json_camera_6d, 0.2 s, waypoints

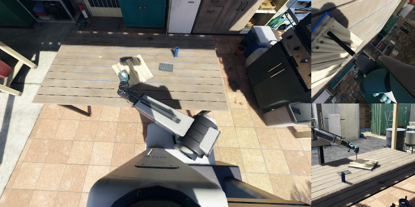R -230 -263 889, 49 -76 42, -87 -38 32, 0, tips 36 65 102, 19 31 74, 5 29 74, -8 26 69, -20 27 69. Base. Camera 884, 0 -36 -93
{"arm": {"position": [-0.230, -0.263, 0.889], "rotation": [0.088, 0.526, 0.846, -0.868, -0.376, 0.325], "gripper": 0.000, "thumb": [0.036, 0.065, 0.102], "index": [0.019, 0.031, 0.074], "middle": [0.005, 0.029, 0.074], "ring": [-0.008, 0.026, 0.069], "little": [-0.020, 0.027, 0.069]}, "base": [0.000, 0.000, 0.000]}

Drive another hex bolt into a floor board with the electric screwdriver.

{"arm": {"position": [-0.226, -0.267, 0.893], "rotation": [0.060, 0.539, 0.840, -0.872, -0.382, 0.307], "gripper": 0.000, "thumb": [0.034, 0.070, 0.099], "index": [0.020, 0.030, 0.068], "middle": [0.006, 0.029, 0.072], "ring": [-0.008, 0.029, 0.052], "little": [-0.017, 0.027, 0.052]}, "base": [0.000, 0.000, 0.000]}
